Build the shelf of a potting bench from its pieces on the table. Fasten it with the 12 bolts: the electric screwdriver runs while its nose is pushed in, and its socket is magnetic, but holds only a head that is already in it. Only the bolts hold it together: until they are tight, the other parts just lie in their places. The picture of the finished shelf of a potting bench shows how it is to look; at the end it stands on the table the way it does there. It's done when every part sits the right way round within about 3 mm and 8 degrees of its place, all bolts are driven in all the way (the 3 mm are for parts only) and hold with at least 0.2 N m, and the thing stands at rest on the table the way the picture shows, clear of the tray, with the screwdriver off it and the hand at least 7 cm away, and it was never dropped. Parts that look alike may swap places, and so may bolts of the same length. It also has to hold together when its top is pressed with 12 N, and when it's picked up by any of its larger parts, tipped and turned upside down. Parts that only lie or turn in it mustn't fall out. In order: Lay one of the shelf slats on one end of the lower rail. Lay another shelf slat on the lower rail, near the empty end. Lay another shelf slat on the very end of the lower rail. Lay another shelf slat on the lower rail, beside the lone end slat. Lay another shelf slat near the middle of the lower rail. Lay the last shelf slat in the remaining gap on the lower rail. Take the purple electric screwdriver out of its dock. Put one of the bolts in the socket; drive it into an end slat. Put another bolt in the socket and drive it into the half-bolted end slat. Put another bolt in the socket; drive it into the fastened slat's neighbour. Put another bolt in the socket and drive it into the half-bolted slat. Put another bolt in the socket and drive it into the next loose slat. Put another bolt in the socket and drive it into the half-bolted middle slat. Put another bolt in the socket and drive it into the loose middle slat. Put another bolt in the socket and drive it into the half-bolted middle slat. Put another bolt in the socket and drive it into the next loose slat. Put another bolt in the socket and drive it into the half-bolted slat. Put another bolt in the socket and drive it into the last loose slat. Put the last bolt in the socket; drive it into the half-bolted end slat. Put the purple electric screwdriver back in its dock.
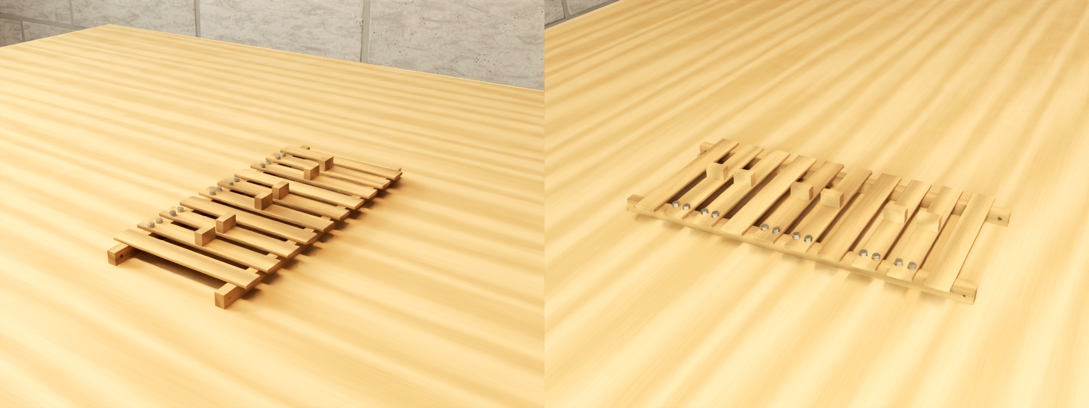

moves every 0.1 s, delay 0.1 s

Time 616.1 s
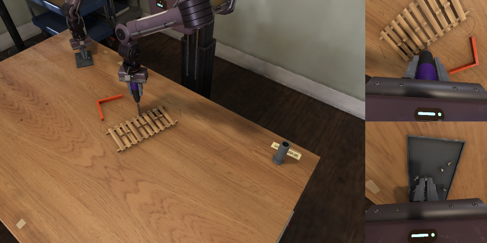C548 R360738593497600506413500450003e395613627 L452700470500600500401500514031e512593445

R502499497
L501500500
R501500500
R501501500
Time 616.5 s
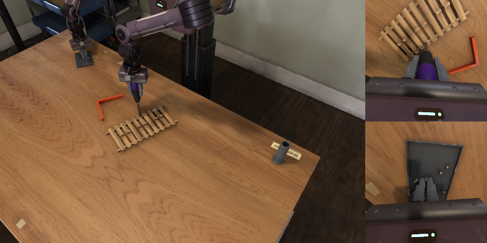C548 R360738592497600506413500450003e395614627 L452700470500600499401500514031e512594445

R502501501
hold
R501500501500500500495
hold
hold
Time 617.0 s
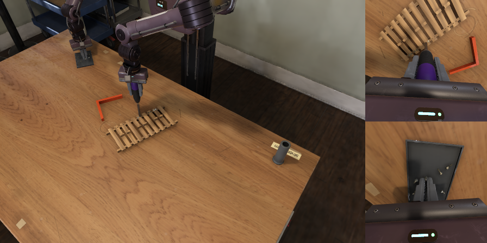C548 R360739592497600505413500450003e394614627 L452700470500600500401500514031e512594445

hold
hold
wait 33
R501499500
R501496500 L501501501
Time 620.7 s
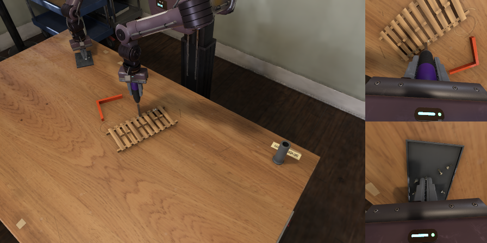C548 R360739592497600505413500450001e394614627 L452700470500600499401500514031e512594445

R502490499 L501502501
R506483492499500499500 L502503500
R511480483497500498500 L502504500
R519483471495499496500 Le497500501
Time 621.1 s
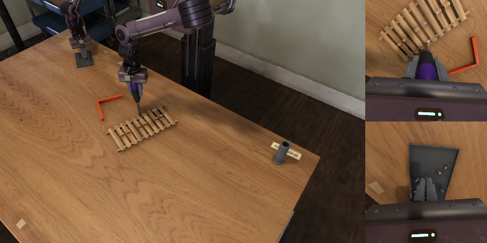C548 R361734589498600504413500450001e395612628 L452700471500600499401500514031e512594445

R525487461493499495500
R528492457492499494500 L501503500
R530495457492498493500
R529496457492498494500
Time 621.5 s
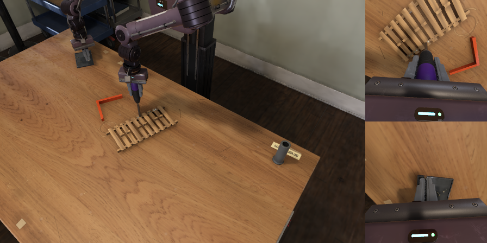C548 R372729572506600493414501449001e395612628 L452701470500600499401500514031e512593445

R529497457492499494500
R529498456492499494500
R529498456492499494500
R529497457492499494500 L502503500
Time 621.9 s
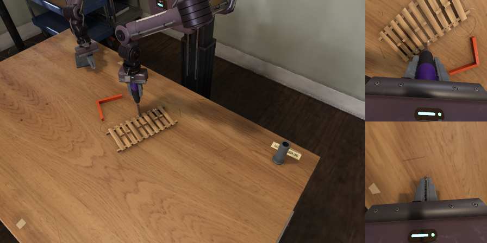C548 R384728553515597482415503447001e392616624 L452701470500600499401500514031e511593445

R529497457491499494500e491510483
R529498456491499495500
R529498456491499495500 L501503501
R529499457492499494500
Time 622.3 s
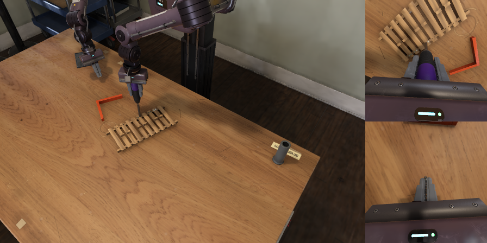C548 R396728533523592470417503445001e388621617 L452701470500600499401500514031e511593445

R528498457492499494500e492514477 L501503500
R528498457491499495500
R528498457491499495500 L502503500
R528499458491499495500
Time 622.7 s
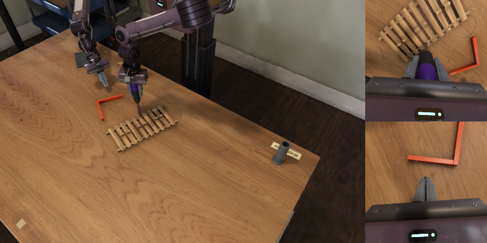C548 R408727514532586459418503443001e385627607 L452701470500600499401500514031e511593445

R527499457491499495500
R527499457492499495500
R528499457492499495500
R528499457491499495500e501518470 L501503500
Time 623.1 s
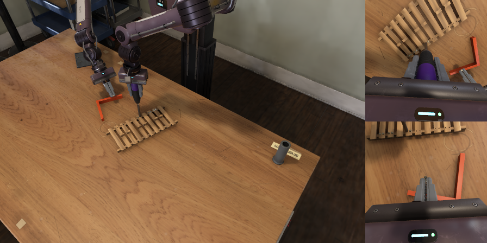C548 R419727494539577449419502441001e384635596 L452701470500600499401500514031e511593445

R528500457491499494500
R528500456491500494500 L502503501
R528500458492500495500
R525502463493499496500 L502503500
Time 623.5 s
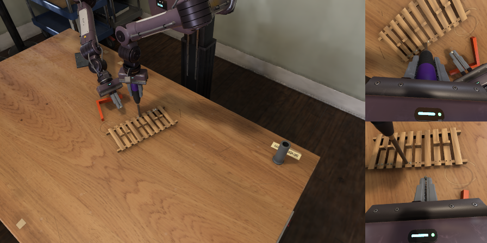C548 R431728475546566440420502440001e386644583 L452701471500600499401500514031e511594445

R520505470493500497500 L501503500
R515508478495500498500
R511509486497500498500
R505508493498500499500
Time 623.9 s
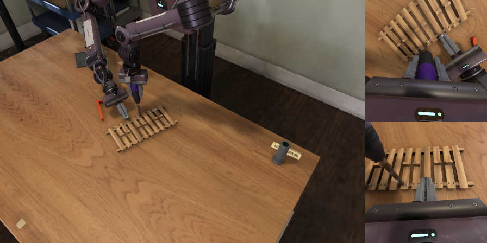C548 R439730462549558435421500439001e390652573 L452702470500600500401500514031e511594445

R502507499
R501505501 L501503501
R500504501
R500503501
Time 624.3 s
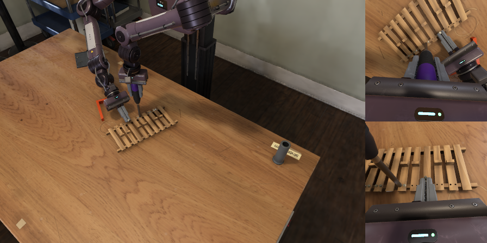C548 R440733461549557435420500439001e392654571 L452702470500600499401500513031e511594446

R500503501
R500503502 L501503500
R500504502
hold
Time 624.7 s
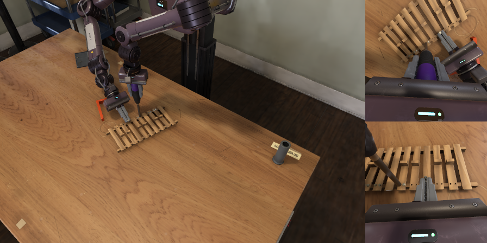C548 R440734461550556434420499439001e392654571 L452702470500600499401500514031e511594446

hold
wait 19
L501502500
L501501500
L500500501
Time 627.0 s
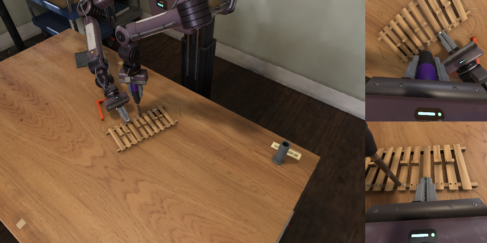C548 R440734461550556434420499439001e392655571 L452702470500600499401500514031e511594446

L501498501
L501496501
L501494500
L501489500501500500500
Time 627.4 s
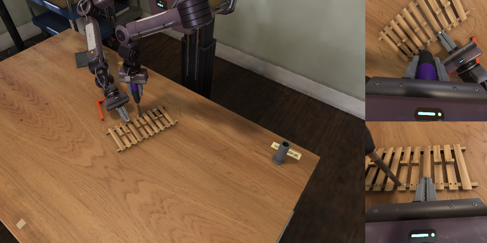C548 R440734461550556434421500439001e392655571 L452701471500600499401500514031e511594445

R500502501 L501485501
R501500501 L501488501
R501498501
R501494501
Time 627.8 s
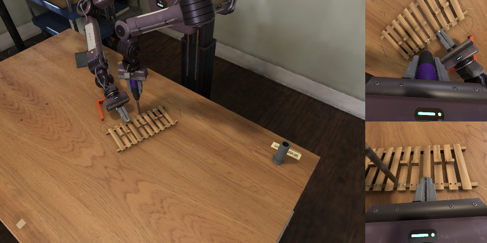C548 R440734461550557434420500439001e392654571 L452696471500600500401500514031e513591445

R501490500 L501498501
R501488505499502500500 L501496501
R502485513497504499500 L501493501
R503486524495507498500 L500489503500504500500
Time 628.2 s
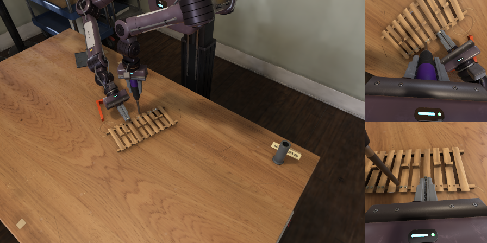C548 R440730462549557434420499440001e391653573 L452696470500600500401500514031e513591446

R504490534492510497500 L499485507500510500500
R505495540490512496500 L497483513500517500500
R506497542489513495500 L496483519500525500500e491485510
R506498539490511494500 L495486521500530500500
